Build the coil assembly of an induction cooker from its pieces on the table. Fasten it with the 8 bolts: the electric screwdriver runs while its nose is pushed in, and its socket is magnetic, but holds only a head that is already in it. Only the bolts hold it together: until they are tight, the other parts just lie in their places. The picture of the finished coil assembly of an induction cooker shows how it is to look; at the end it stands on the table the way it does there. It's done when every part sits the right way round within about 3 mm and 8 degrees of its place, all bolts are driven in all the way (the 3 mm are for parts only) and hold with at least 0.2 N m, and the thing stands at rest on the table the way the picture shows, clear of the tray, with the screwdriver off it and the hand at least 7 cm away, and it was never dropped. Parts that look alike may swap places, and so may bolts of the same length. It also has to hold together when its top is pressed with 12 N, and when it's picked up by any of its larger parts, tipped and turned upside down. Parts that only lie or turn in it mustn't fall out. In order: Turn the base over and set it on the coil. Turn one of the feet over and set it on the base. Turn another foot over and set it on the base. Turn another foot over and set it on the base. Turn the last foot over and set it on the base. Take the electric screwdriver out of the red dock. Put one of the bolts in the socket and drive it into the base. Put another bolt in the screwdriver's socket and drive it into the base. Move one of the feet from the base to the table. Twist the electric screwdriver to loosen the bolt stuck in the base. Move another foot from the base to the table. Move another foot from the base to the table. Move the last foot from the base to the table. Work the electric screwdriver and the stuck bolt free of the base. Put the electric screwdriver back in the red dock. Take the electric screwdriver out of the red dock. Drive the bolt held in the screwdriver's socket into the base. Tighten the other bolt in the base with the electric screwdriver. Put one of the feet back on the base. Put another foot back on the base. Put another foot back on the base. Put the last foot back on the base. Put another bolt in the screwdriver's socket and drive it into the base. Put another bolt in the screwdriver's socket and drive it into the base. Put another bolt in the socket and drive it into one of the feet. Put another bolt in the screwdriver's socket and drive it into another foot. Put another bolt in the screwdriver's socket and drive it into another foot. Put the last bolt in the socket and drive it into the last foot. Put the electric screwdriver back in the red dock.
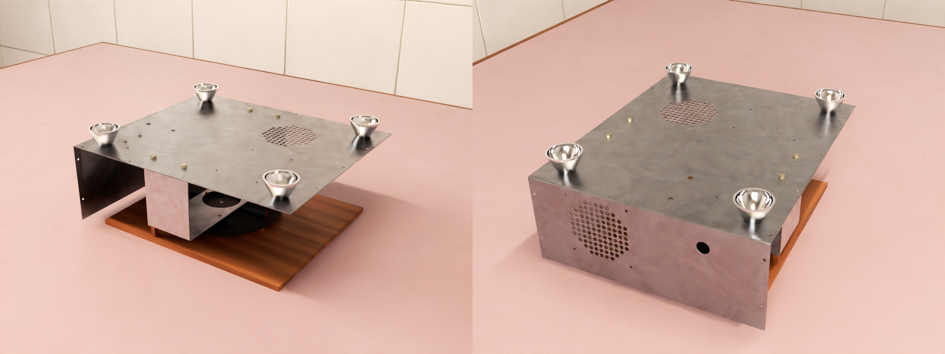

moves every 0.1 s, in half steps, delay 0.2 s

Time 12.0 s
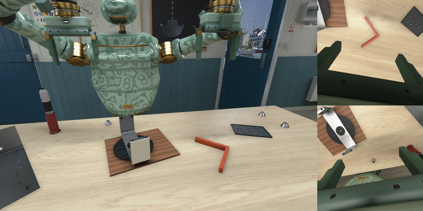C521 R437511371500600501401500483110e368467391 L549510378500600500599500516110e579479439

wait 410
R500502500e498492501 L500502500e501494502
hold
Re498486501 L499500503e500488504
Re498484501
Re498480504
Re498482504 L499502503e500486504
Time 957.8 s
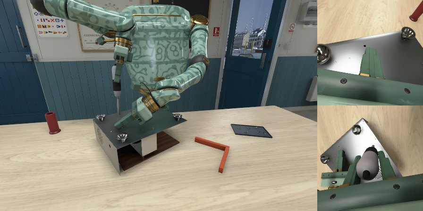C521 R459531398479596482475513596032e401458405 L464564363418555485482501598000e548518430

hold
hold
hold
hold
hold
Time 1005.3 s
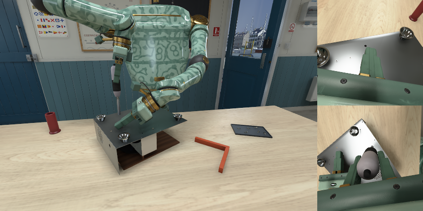C521 R458531396478597489475505597031e401457405 L464564363418555485482501598000e548518430

hold
Re504490500
hold
hold
R501500497
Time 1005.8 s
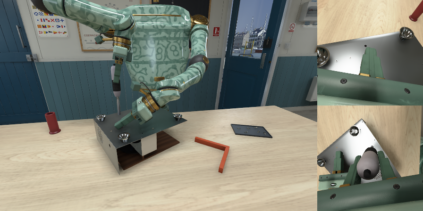C521 R458531396478597489475505597031e402456405 L464564363418555485482501598000e548518430

R501502497
R501506497
R501508497
R501510497
R501510497
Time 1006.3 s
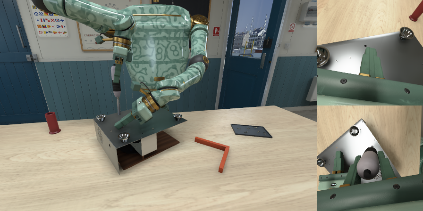C521 R459531396478597489475505597031e402457405 L464564363418555485482501598000e548518430

R501510497
hold
hold
hold
hold
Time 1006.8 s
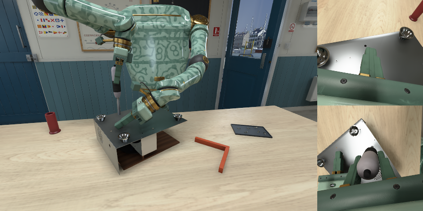C521 R459531396477597489475505597031e402457405 L464564364418555485482501598000e548518430

hold
hold
R499504498
R499502498
R499500498
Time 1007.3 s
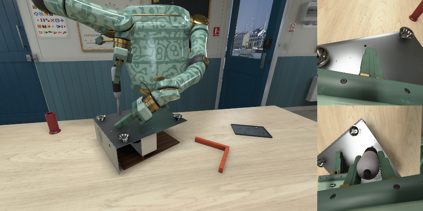C521 R459531396478597489475505597031e402457405 L464564364418555485482501598000e548518430

R501498497
hold
R501500497
hold
hold
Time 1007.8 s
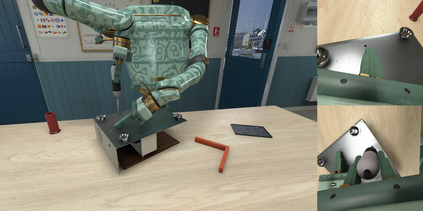C521 R459531396478597489475505597031e402456405 L464564363418555485482501598000e548518430

hold
hold
R501498497
hold
hold
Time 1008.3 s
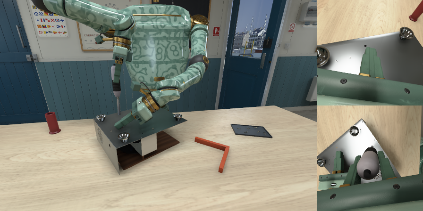C521 R459531396478597489475505597031e402456405 L464564363418555485482501598000e548518430

hold
hold
hold
hold
hold
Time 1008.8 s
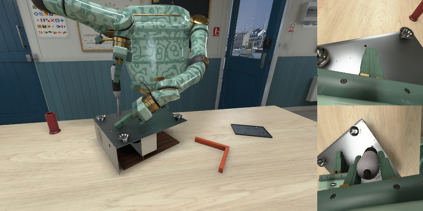C521 R459531396478597489475505597031e402456405 L464564363418555485482501598000e548518430

hold
hold
hold
hold
hold
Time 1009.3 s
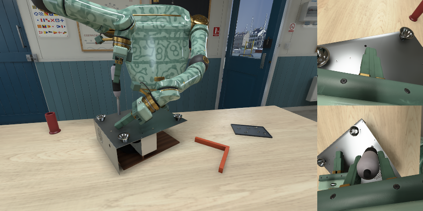C521 R458531396478597489475505597031e402456405 L464564363418555485482501598000e548518430

hold
hold
hold
hold
hold
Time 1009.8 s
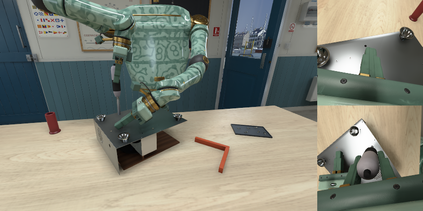C521 R458531396478597489475505597031e402456405 L464564363418555485482501598000e548518430

hold
hold
hold
hold
hold
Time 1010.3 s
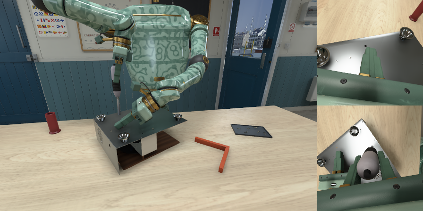C521 R459531396478597489475505597031e402456405 L464564363418555485482501598000e548518430

hold
hold
hold
hold
hold
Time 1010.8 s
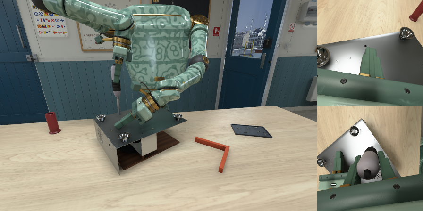C521 R459531396478597489475505597031e402456405 L464564363418555485482501598000e548518430

hold
R501502497
R500504496503500501500
R500508496
R500510496503500501500
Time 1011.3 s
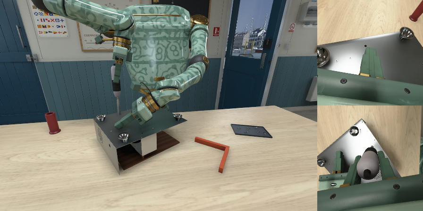C521 R459531396478597490475505597031e402456405 L464564363418555485482501598000e548518430

R501510495
R499512494504500500500
hold
hold
hold
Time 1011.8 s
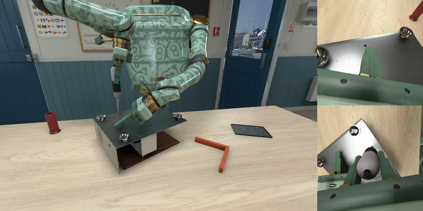C521 R459531396478597490475504597031e402457405 L464564364418555485482501598000e548518430

hold
hold
hold
hold
hold
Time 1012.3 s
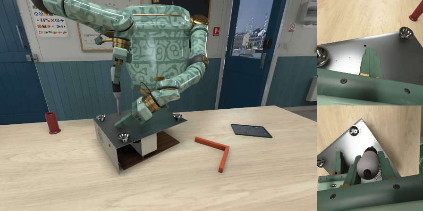C521 R458531396478597490476504597031e402457405 L464564364418555485482501598000e548518430

hold
hold
hold
hold
R500508496505500501500
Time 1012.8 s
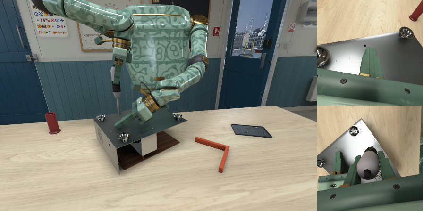C521 R459531396478597491476504597031e402457405 L464564364418555485482501598000e548518430

R500510493
hold
R499510494505498501500
R500510493507498500500
R499510494507500500500 L505530501
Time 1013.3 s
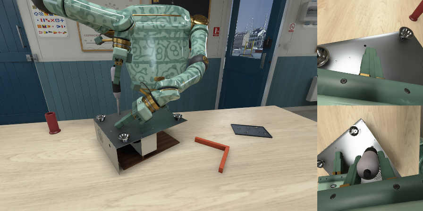C521 R459531395478597492475502597031e402457405 L464564364418555485482501598000e548518430

L505532501
hold
hold
hold
hold
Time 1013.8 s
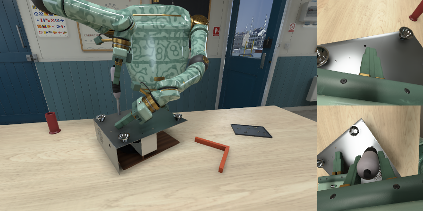C521 R459531395478597492475502597031e402457405 L464564364418555485482501598000e548518431

hold
Le498506501
Re507500496
hold
R500510493
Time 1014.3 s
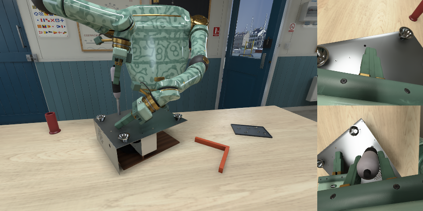C521 R459531395478597492475502597031e402457405 L464564364418554485482501598000e549520430

R500510493508500502500
R499510491
R498510492510500501500
R498510492
hold
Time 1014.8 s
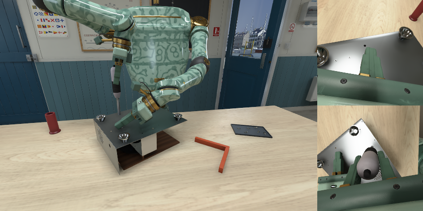C521 R459531395478597494476501597031e402457405 L464564364418555485482501598000e550520430

R500510493510498501500
hold
R499510494508500502500
hold
hold
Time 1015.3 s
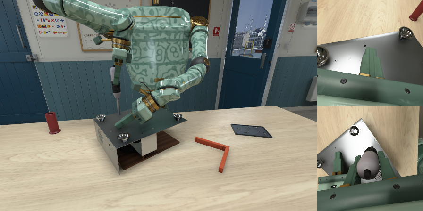C521 R459531394478597494475500597031e402457405 L464564364418555485482501598000e550520430

hold
hold
hold
hold
hold
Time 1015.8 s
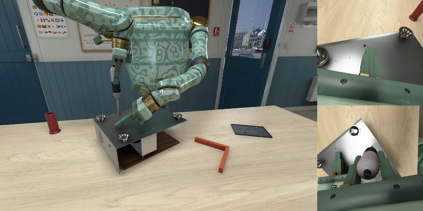C521 R459531394478597494475500597031e402457405 L464564364418555485482501598000e550520430

hold
R499512491
hold
hold
R499512491505500501500
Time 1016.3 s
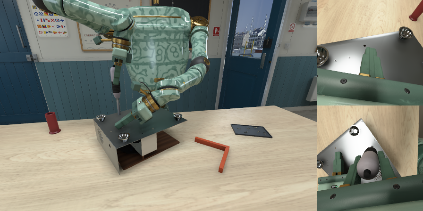C521 R459531394478597495476500597031e403457405 L464564364418555485482501598000e550520430

R498512489
hold
hold
hold
hold
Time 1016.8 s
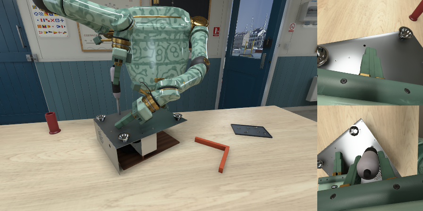C521 R459531394478597495476500597031e402457405 L464564364418555485482501598000e550520430

hold
hold
hold
hold
hold
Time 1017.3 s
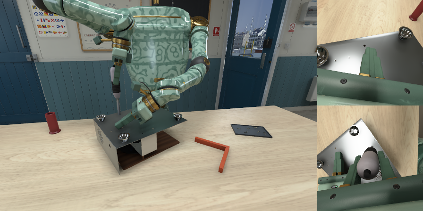C521 R459531394478597495476500597031e402457405 L464564364418555485482501598000e550520430

hold
hold
R497512488
R499512487
R499512487507498503500
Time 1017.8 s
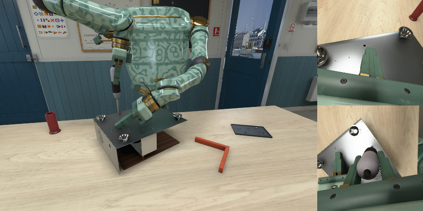C521 R459531394478597495476500597031e402457405 L464564364418555485482501598000e550520430

R499512487
hold
R499512487505500501500
hold
L506534499
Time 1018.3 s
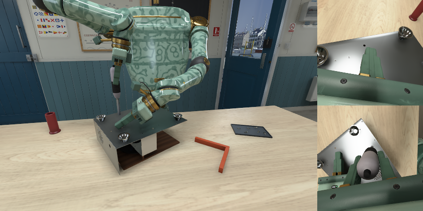C521 R459531394478597495476499597031e402457405 L464564364418555485482501598000e550520430

hold
hold
R499512487
hold
hold
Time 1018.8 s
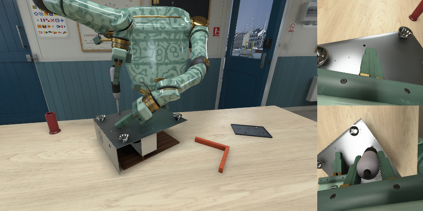C521 R459531394478597495476499597031e402457405 L464564364418555485482501598000e549520430

hold
hold
R498512485
hold
R500512484507498503500
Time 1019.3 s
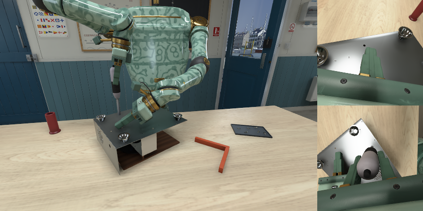C521 R459531394478597496476499597031e402457405 L464564364418554485482501598000e549520430

R499512482
hold
hold
hold
hold
